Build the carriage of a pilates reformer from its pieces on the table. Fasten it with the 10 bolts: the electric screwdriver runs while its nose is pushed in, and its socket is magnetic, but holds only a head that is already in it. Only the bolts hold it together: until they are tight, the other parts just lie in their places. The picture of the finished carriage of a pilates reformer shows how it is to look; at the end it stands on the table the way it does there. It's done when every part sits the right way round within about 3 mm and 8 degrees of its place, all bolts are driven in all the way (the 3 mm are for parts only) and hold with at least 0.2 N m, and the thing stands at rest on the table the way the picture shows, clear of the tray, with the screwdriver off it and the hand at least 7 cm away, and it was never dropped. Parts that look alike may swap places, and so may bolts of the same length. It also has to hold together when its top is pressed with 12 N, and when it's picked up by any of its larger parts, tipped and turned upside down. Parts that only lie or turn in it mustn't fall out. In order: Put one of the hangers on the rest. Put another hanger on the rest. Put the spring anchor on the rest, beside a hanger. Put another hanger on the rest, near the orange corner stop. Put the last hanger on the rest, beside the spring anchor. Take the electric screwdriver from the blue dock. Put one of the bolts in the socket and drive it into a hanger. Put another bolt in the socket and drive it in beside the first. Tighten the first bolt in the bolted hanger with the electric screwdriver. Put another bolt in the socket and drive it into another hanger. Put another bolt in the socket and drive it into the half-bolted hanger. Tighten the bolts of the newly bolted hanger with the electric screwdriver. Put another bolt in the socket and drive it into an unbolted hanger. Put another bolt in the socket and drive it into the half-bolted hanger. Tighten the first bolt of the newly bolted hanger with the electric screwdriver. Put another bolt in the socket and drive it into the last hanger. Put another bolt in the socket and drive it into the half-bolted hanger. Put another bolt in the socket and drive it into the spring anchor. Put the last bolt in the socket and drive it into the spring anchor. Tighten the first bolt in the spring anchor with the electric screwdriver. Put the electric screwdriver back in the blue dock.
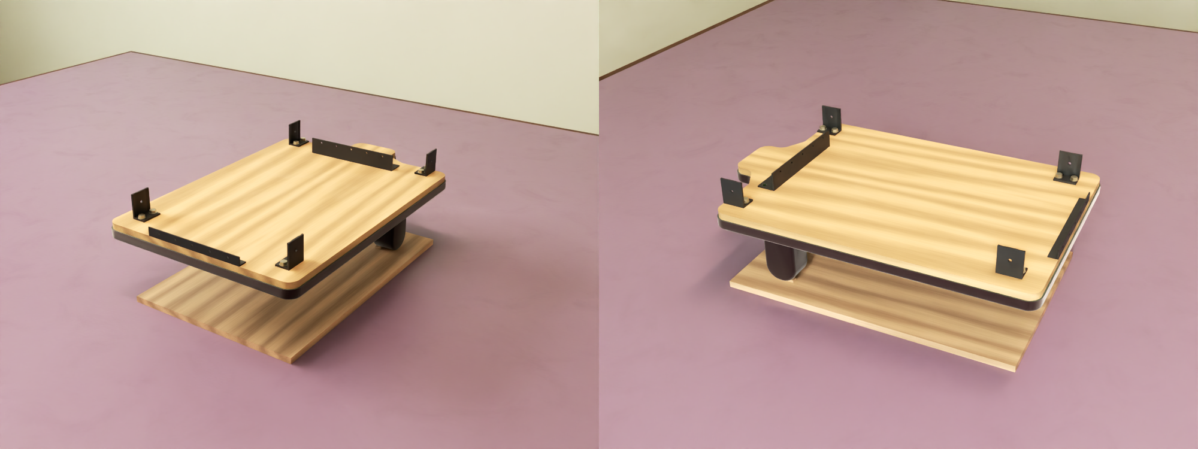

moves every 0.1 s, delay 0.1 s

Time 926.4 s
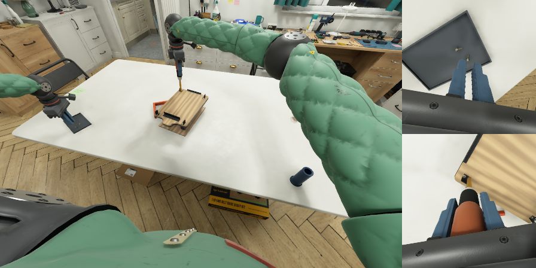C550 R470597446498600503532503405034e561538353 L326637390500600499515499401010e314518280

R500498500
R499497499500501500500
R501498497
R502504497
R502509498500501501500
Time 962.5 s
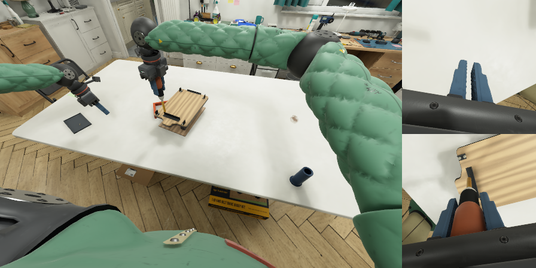C550 R454589390500600502549498587034e576537352 L379624394534594503567478429008e313526283

L469506499509532507500
L469506499508532508500
L470506499508531507500
L471505498507530507500
L472504498506529507500
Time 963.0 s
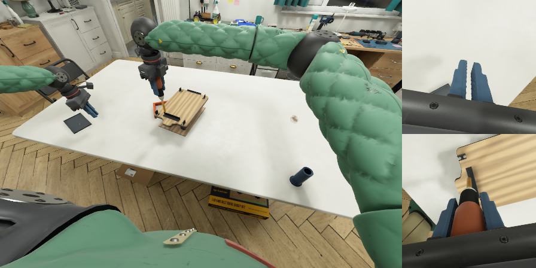C550 R454590390500600502549498587034e576537352 L360628393522598501510499401008e313524281

L473505498505529506500
L474506499504528506500
L474505499503526506500
L476504498503524505500
L478503497502523505500
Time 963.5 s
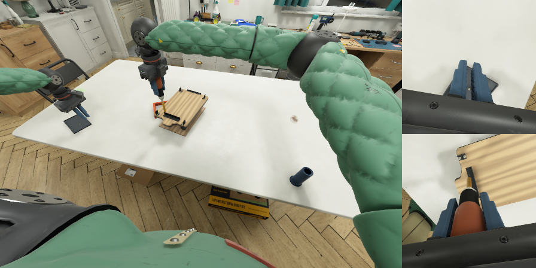C550 R454589390500600502549498587034e576537352 L347632393512599500464504407008e313523281

L481503497502521505500
L482503497501519504500
L482502498501518504500
L482502499501518504500
L484503499501516503500
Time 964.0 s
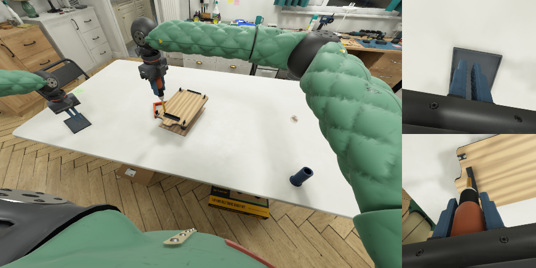C550 R454589390500600502549498587034e576537352 L336634393505600499431502427008e313523280

L487506499500514503500
L491509499500511502500
L494511499501507502500
L497510499501503501500
L499507499
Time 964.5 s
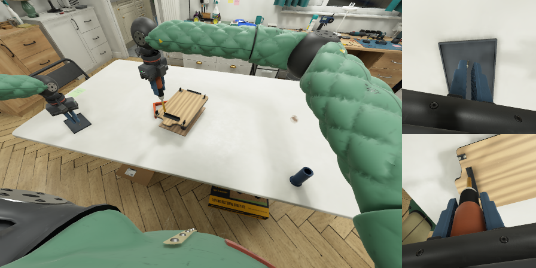C550 R454590390500600502549498587034e576537352 L329640393500600499416499446008e313525281

L500503499
hold
hold
L501498499
hold
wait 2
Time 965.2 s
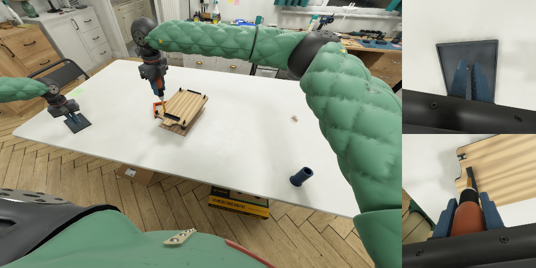C550 R454589390500600502549498587034e576537352 L329642393500600499416499446008e313527282

hold
hold
hold
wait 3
R501499499
R502503499
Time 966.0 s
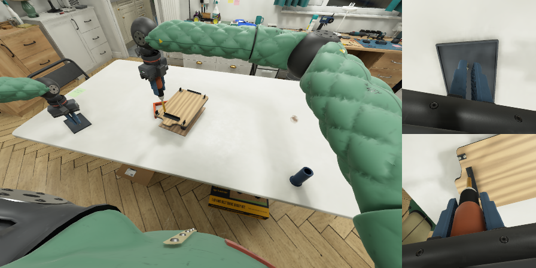C550 R454589390500600502549498587034e576537352 L329642393500600499416499446008e313527282

R502507500
R502509500
R502509500
R501507499
R501504499
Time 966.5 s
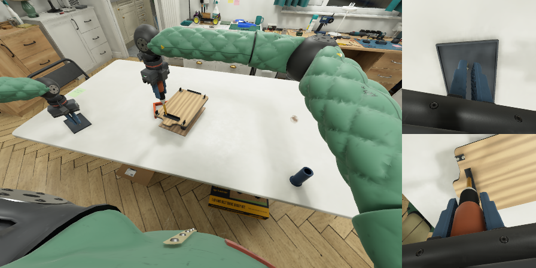C550 R455595391500600502549498587034e577539352 L329642393500600499416499446008e313527282

R501502499
R501501499
R500499498
R500500497
R501500497
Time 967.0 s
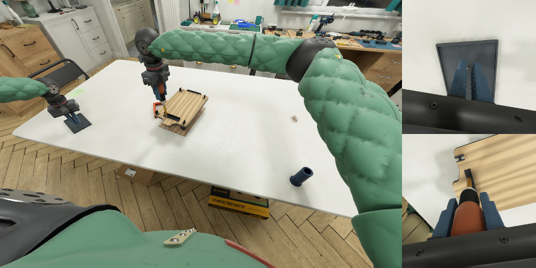C550 R455596391500600502549498587034e577540352 L329642393500600499416499446008e313527282

R502500499
R502500500
R501500500
R500500500
R499500499
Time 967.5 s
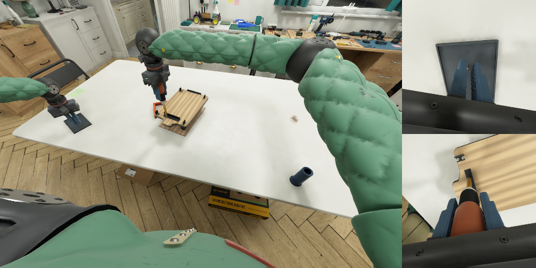C550 R455596391500600502549499587034e577541352 L329642393500600499416499446008e313527282

R500500498
hold
R501499498
R501498498
hold
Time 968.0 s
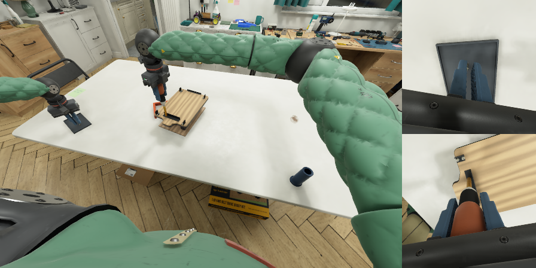C550 R455597391500600502549498587034e577541352 L329642393500600499416499446008e313527282

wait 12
R501498499
R501499499
hold
R502499499
hold
R501499500
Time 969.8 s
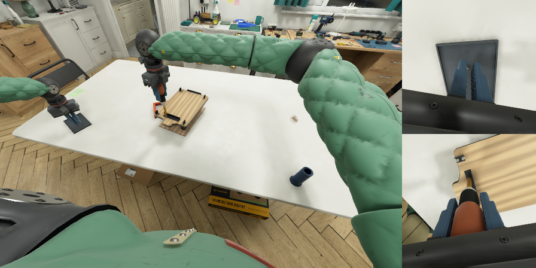C550 R455597391499600502549498587034e577541352 L329642393500600499416499446008e313527282

hold
R500499498
hold
R501500497
R502500498
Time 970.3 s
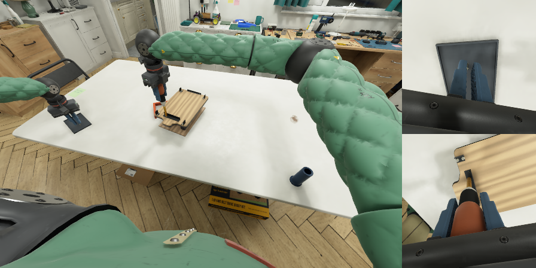C550 R455597391500600502549498587034e577541352 L329642393500600499416499446008e313527282

R503500499
R502500500
hold
R500500499
hold
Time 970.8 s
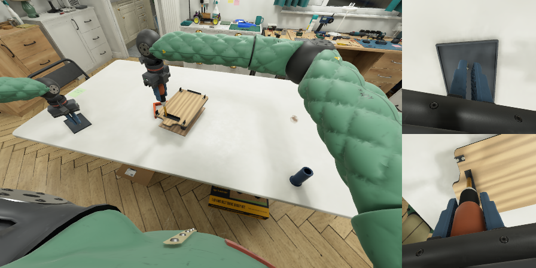C550 R455598391499600502549499587034e577542352 L329642393500600499416499446008e313527282

hold
hold
hold
hold
hold
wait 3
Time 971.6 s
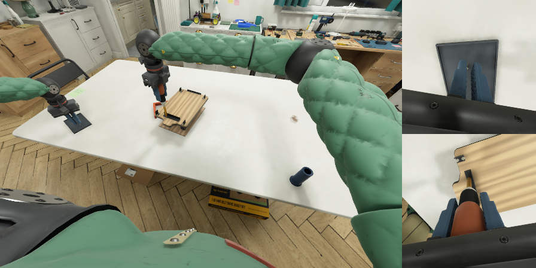C550 R455598391500600502549499587034e577541352 L329642393500600499416499446008e313527282

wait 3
R501499499
hold
R501501499
R501503499
R501504499
R501504499
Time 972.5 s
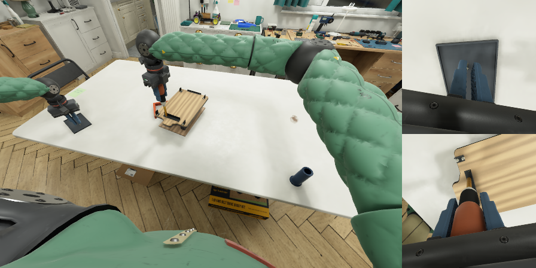C550 R455598391500600502549499587034e577542352 L329642393500600499416499446008e313527282

R501504499
R501504499
hold
R501504498
hold
